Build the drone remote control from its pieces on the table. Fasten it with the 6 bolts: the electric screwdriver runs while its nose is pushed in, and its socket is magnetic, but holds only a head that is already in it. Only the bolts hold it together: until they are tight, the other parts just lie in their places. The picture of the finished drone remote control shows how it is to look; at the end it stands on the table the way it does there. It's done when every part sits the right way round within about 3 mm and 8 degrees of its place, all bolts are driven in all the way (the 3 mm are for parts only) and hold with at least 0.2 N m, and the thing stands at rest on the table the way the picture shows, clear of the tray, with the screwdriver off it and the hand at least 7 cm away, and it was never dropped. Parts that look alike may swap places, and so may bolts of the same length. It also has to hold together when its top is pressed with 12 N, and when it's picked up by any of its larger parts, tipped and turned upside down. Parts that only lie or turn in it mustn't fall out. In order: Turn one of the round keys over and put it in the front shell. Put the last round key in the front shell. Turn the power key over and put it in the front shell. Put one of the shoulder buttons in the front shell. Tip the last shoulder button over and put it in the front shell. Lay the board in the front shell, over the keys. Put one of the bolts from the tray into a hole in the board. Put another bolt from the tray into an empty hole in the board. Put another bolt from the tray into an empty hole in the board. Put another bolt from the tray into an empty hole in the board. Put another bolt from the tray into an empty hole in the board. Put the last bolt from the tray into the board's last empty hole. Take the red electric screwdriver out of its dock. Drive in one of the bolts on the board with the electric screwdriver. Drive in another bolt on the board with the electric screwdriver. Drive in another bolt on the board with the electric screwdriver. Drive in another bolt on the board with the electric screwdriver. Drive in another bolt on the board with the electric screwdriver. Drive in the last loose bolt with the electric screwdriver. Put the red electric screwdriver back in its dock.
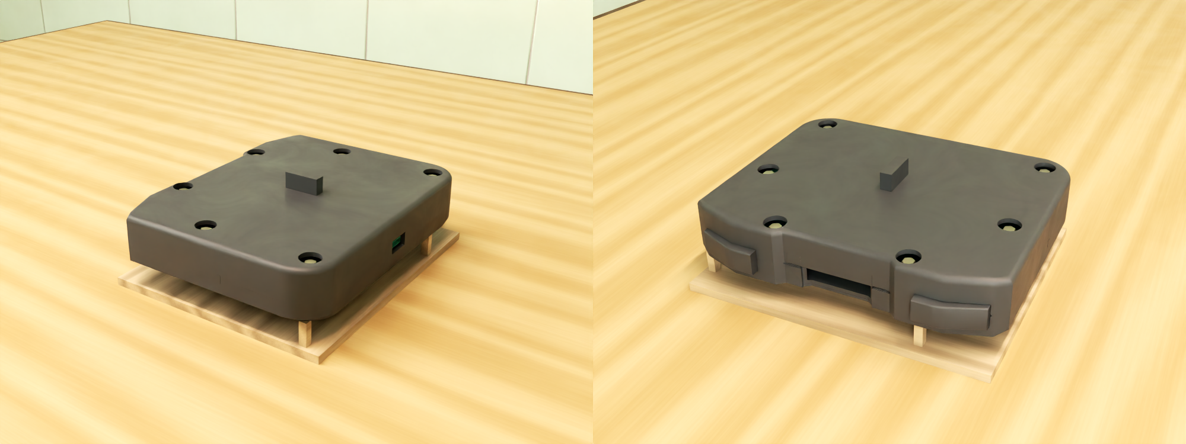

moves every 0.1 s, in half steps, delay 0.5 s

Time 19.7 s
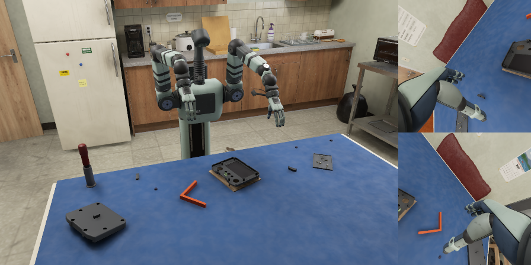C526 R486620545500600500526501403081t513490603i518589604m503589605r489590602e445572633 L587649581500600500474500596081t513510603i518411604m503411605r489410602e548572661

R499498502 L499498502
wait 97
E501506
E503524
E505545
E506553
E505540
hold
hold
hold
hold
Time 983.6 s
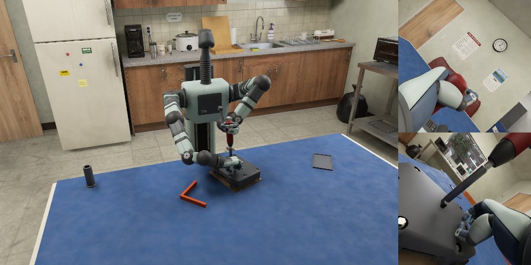C526 R539695542545589512586454522000t514530591i516549592m505537562r492534555e464643580 L523639544451473417413507549000t519478602i517472599m504461570r491465565e575612616

L502504504
hold
hold
hold
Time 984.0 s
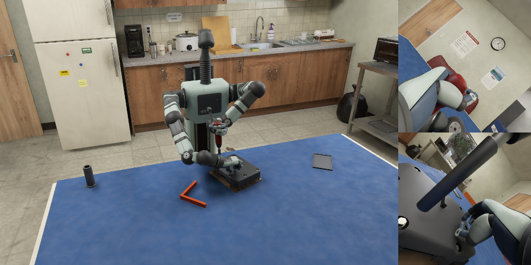C526 R539695542545589512586453522000t514530591i516549592m505537562r492534555e464643580 L511640544451473417413507549000t519478602i517472599m504461570r491465565e569617612

hold
hold
Li505520483
Lt498478494
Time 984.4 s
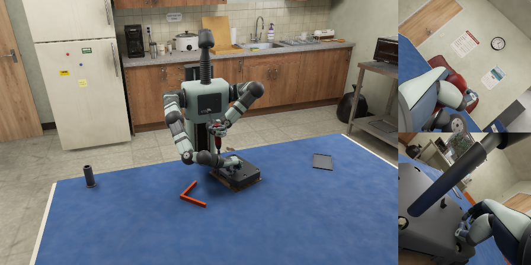C526 R539695542545589512586453522000t514530591i516549592m505537562r492534555e464643580 L511642544451473417413507549000t519478602i517472598m504461570r491465565e567617612

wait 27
Li505520484
hold
Li505520483
Lt498479494i505522481
hold
Li505521483
hold
hold
Li505522481
hold
hold
Li505521482
hold
Li505521483
hold
Li505521482
hold
L502500502
L502504502502500502500
L502504502502500504500
L502504502500500504500
L502504502
L502502504
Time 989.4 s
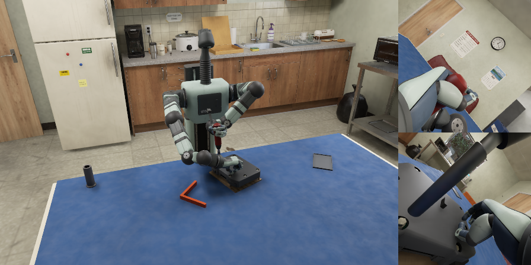C526 R539695542545589512586453522000t514530591i516549592m505537562r492534555e464643580 L511642544451473417413507549000t519478602i517471599m504461570r491465565e568617612

L502502504
L502502504
L502502502
L500504502
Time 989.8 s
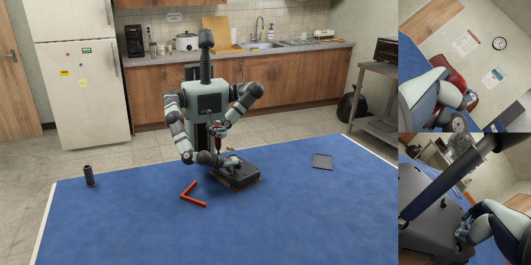C526 R539695542545589512586454522000t514530591i516549592m505537562r492534555e464643580 L511643544451472417413505549000t519478602i517471599m504461570r491465565e567618611

L502498502
L502496504
hold
hold
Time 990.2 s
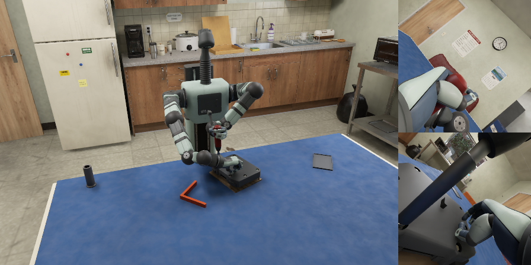C526 R539695542545589512586454522000t514530591i516549592m505537562r492534555e464643580 L511644544451471417413505549000t519478602i517472599m504461570r491465565e566618611

hold
hold
hold
Li505520483
